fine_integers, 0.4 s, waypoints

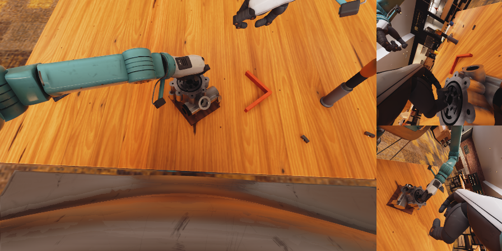R 532 -131 283, 35 12 -93, -23 97 3, 10, tips 17 30 107, 18 64 108, 7 44 74. L 505 -4 126, 43 -15 -89, -30 90 -30, 1, tips 18 -35 106, 19 -55 108, 7 -45 63. Base. Head 3 66. Camera 122 3 593, 40 2 -92, 4 -100 0
53220,-13067,28332,-3148,27516,1072,953,1726,2951,10668,1761,6442,10797,651,4365,7391,50509,-426,12597,-5174,26637,-3361,51,1801,-3456,10641,1902,-5536,10771,661,-4478,6299,0,0,0,439,11588

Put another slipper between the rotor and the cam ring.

53217,-13068,28334,-3111,27469,1083,942,1722,2949,10667,1779,6403,10785,649,4376,7263,50789,-281,12532,-5118,26466,-3370,30,1848,-3820,10487,1966,-5000,10462,662,-4487,6302,0,0,0,439,11588
